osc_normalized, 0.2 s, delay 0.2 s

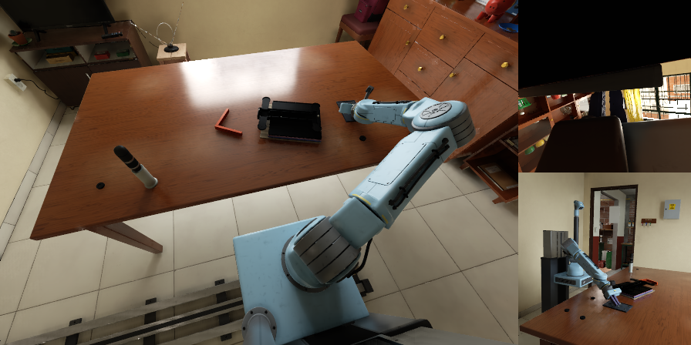R 644 -463 17, 73 -35 -59, 43 90 0, 6. Base. Camera 8 168 649, 52 -13 -84, -24 -97 0

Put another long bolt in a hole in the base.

[-0.022, 0.058, 0.095, 0.029, 0.057, -0.233, 1.00, 0.000, 0.000, 0.000]
